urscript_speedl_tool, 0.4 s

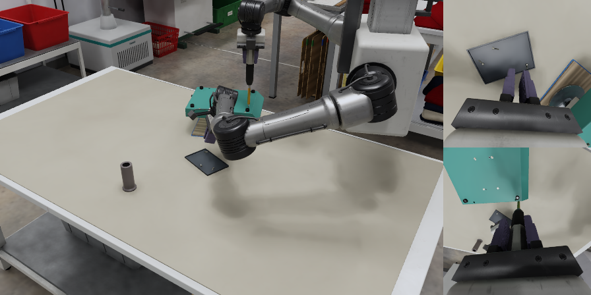R 100 558 1482, 0 99 11, 100 0 -6, 28. L -47 810 1345, -33 94 3, -19 -10 98, 12. Base. Camera 899, 0 53 85, 100 1 0

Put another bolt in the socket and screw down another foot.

speedl(in_tool([0.000, 0.000, 0.000, 0.00, 0.00, 0.00]), a=5) # right
rq_move(255) # right
speedl(in_tool([-0.007, 0.063, 0.026, 0.28, -1.30, -0.72]), a=5) # left
rq_move(222) # left
set_base([0.000, 0.000, 0.000])
